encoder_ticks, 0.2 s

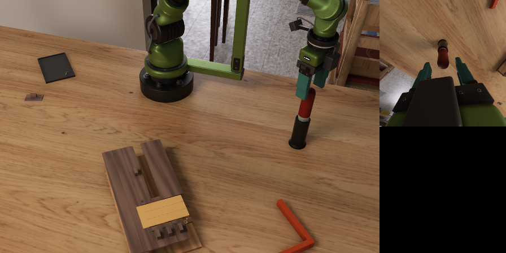R joints -53 26 27 86 -36 85 -3, 136 431 194, 0 0 -100, 86 -51 0, 62. Camera 1050 395 856, -70 -21 -68, -29 96 1
1447,2339,2355,3025,1635,3010,2015,62

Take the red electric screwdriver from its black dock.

1447,2342,2355,3031,1637,3001,2019,54
